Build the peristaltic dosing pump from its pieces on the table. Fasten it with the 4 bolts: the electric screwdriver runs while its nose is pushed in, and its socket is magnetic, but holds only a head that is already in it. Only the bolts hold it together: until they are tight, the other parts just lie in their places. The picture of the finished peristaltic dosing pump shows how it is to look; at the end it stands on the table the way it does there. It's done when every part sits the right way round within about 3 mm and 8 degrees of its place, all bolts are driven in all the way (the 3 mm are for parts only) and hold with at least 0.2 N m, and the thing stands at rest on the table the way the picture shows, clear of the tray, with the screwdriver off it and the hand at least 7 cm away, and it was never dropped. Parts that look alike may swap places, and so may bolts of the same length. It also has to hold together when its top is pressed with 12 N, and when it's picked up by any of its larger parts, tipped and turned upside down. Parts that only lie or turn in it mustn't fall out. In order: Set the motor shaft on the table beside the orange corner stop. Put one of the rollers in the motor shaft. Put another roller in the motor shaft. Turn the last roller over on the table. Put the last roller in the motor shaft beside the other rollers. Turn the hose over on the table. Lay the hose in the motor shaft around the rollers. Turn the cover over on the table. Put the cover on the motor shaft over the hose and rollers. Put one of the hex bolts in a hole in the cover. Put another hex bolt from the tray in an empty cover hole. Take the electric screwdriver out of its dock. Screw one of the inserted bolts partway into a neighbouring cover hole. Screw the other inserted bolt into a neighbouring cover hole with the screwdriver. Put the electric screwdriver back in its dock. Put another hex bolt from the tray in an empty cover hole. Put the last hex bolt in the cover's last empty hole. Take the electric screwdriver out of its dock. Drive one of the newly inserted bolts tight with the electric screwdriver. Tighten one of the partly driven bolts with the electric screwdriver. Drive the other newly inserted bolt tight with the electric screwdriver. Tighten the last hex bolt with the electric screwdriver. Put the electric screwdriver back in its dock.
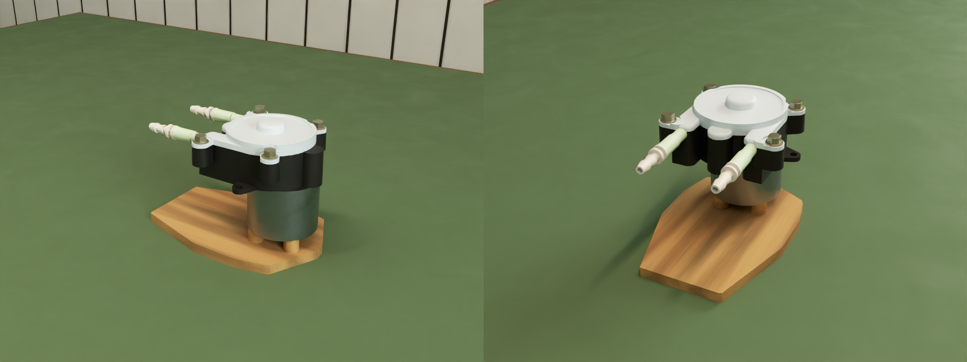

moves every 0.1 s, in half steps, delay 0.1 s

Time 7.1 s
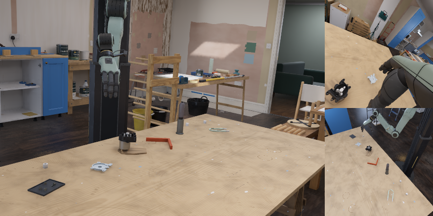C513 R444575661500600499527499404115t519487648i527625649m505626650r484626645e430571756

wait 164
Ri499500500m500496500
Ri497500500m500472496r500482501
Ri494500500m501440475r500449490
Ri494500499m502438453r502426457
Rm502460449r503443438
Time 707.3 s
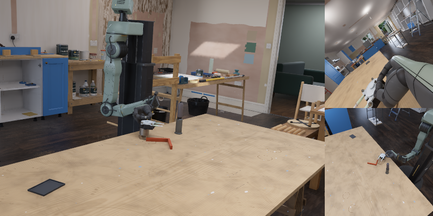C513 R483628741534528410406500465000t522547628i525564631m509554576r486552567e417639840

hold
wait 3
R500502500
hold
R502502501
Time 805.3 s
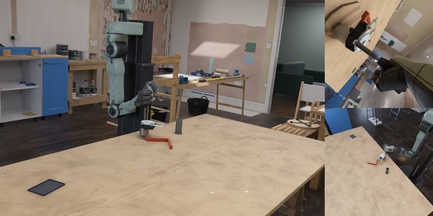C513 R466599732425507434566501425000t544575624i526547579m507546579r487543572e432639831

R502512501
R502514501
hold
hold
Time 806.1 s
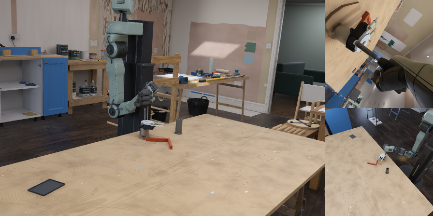C513 R466599732425507434566501425000t544575624i527547579m507546579r487543572e432639831

hold
hold
hold
hold
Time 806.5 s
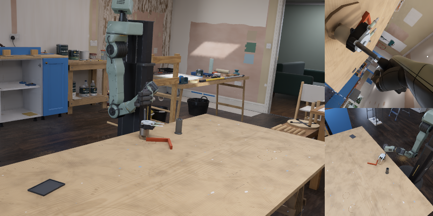C513 R466599732425507434566501425000t544575624i527547579m507546579r487543572e432639831

R502514501
hold
Ri501508489
hold
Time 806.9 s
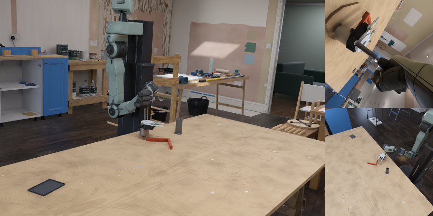C513 R466599732425507434566501425000t544575624i527547579m507546579r487543572e431639832

R502514501
Rm500510495r499509494
hold
hold
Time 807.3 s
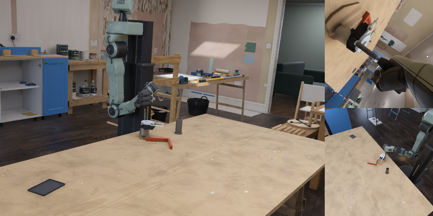C513 R466600732425507434566501425000t544575624i527547579m507546579r487543572e431639832

R502514501
hold
hold
hold
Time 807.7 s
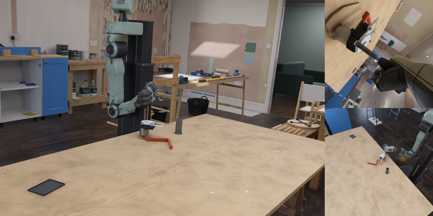C513 R466600732425507434566500425000t544575624i527547579m507546579r487543572e431639832

hold
Ri502508489r499508493
Rm500509494
hold
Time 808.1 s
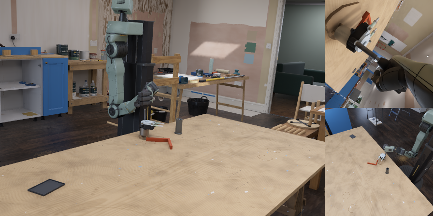C513 R466600732425507434566500425000t544575624i527547579m507546579r487543572e431639832

hold
hold
Ri501508490
hold
hold
Rr500509493
hold
hold
hold
hold
Ri500508490
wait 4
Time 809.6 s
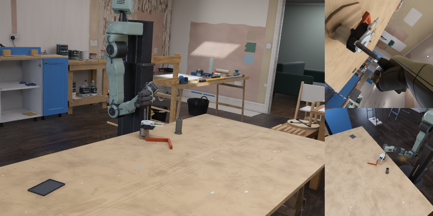C513 R466600732425508434566501425000t544575624i526547579m507546579r487543572e431639832

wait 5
Rm500510495
Ri501508490
hold
hold
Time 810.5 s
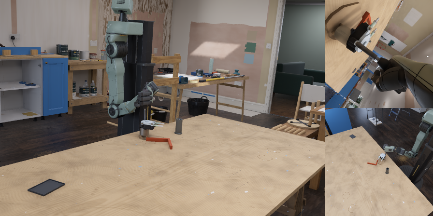C513 R466600732425508434566501425000t544575624i526547579m507546579r487543572e431639832

Rr499509494
hold
hold
hold
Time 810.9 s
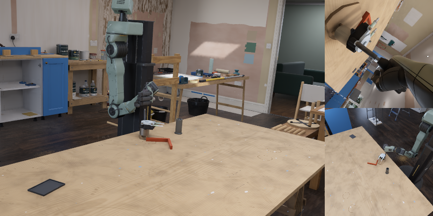C513 R466600732425508434566501425000t544575624i527547579m507546579r487543572e431639832

hold
R504508501
R508500503
R507488505
R507480505
R505476504i501508489
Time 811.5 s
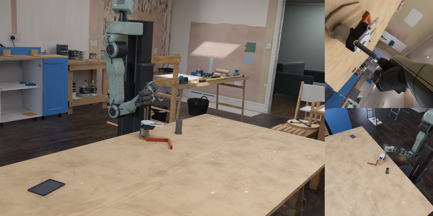C513 R467598732425506434566502425000t544575624i527547579m507546579r487543572e432639831

R503472503r499508493
R500478500m500509494
hold
R500498500
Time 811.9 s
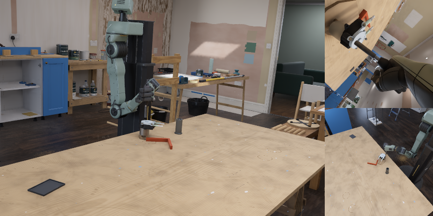C513 R468593732425504434566503425000t544575624i527547579m507546579r487543572e435639829

hold
hold
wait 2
R501498496502500501500
R510498485504500501500
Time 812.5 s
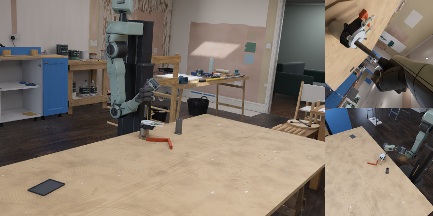C513 R468593732425504434566503425000t544575624i527547579m507546578r487543572e435639829

R519498471507500505500
R523498460509500505500
R526500454509500505500
R526502452511500506500i501509490m499510495
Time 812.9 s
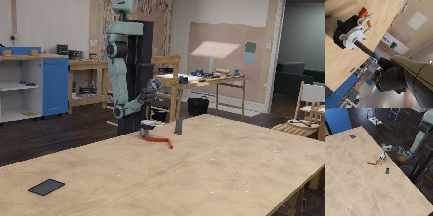C513 R472593725425504434566509425000t544575624i527547579m507546578r487543572e441638824

R526502452511498506500
R527500455511498506500
R529498457511498506500
R531498458511498506500
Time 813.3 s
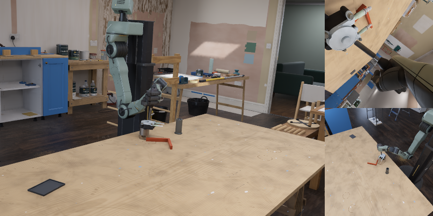C513 R478593715424504435564519426000t544575624i527547579m507546579r487543572e450635816

R525500460509500505500
R518504468507498505500
R512508479506498502500
R505504491
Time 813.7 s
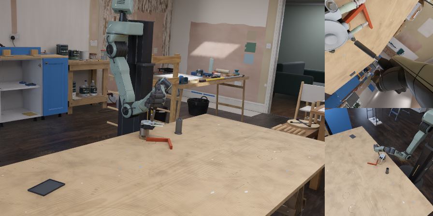C513 R483594707424504435564527427000t544575624i527547579m507546579r487543572e456631809

Rr500508492
Rm500509495
hold
hold
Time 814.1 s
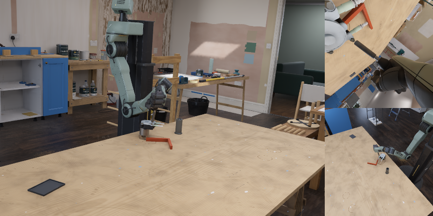C513 R484594706424504435564527428000t544575624i527547579m507546579r487543572e457631808

hold
hold
Rr499508493
hold
hold
hold
hold
Rm500509494
hold
Ri501509491
hold
hold
hold
Rm500510495
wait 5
R501500498r499509494
R501506496500500500500
R502510494i500509490
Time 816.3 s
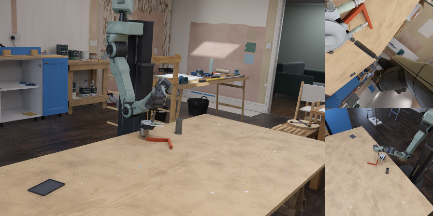C513 R484594706424504435564527428000t544575624i527547579m507546579r487543572e457631808

R500508496500498500500
R498506499
R498504499r499508493
hold
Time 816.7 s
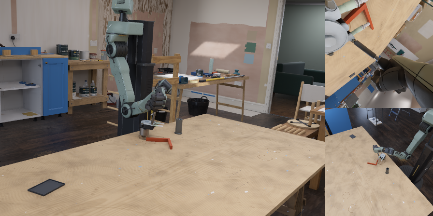C513 R484596705425503434564527428000t544575624i526547579m507546579r487543573e456631809

R498500499
R497500501
R497500503
R497500503i501508490
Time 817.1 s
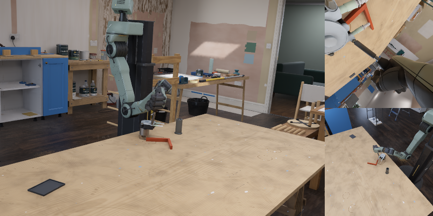C513 R484597705425504434564527428000t544575624i526547579m507546579r487543573e456631809

R497500503r500508492
R497500503
R497500503
R494500504498500499500
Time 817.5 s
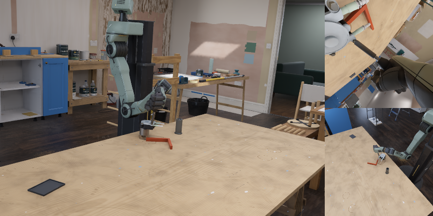C513 R483597705425504434564527428000t544575624i527547579m507546579r487543572e455632809

R490500509495500496500
R488498515489500494500
R488498515488498493500i501508490m499509494
R488498515488498491500r499508493
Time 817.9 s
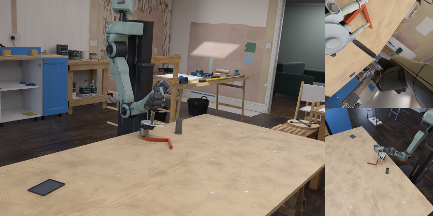C513 R482596707424504435565520426000t544575624i527547579m507546579r487543572e453633811

R486500516488500491500
R487500517488500491500m500509494
R488500515490498492500
R490500511491498495500
